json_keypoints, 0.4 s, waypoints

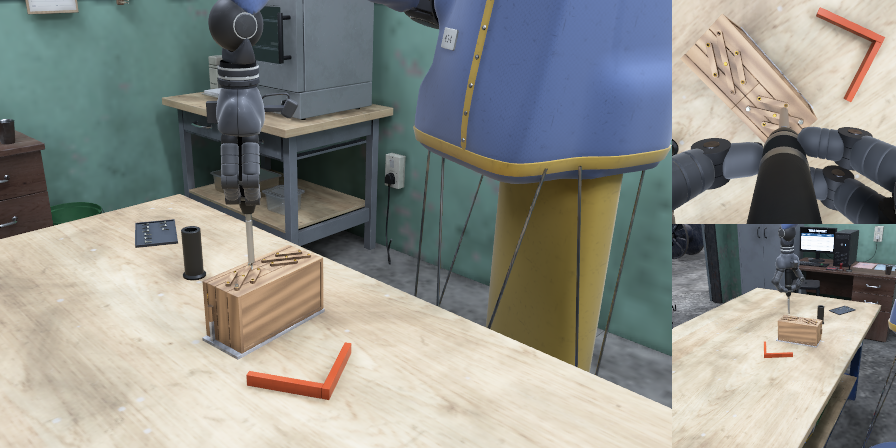R 671 169 260, -1 -2 -100, 36 93 -2, 16, tips 0 -24 159, 15 18 160, -15 12 160. Base. Camera 939 1100 593, -39 -85 -37, -91 41 0
{"arm": {"points": [671.9, 171.3, 380.0, 664.3, 151.8, 260.4, 677.4, 185.8, 259.6], "thumb": [0.0, -23.8, 158.7], "index": [15.2, 18.4, 159.6], "middle": [-15.2, 12.0, 159.7]}, "base": [0.0, 0.0, 0.000]}

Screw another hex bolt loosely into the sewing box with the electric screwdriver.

{"arm": {"points": [671.9, 174.3, 368.1, 667.1, 161.6, 248.4, 674.9, 181.7, 247.9], "thumb": [0.0, -11.6, 153.3], "index": [15.2, 4.5, 151.7], "middle": [-15.2, 6.0, 156.7]}}
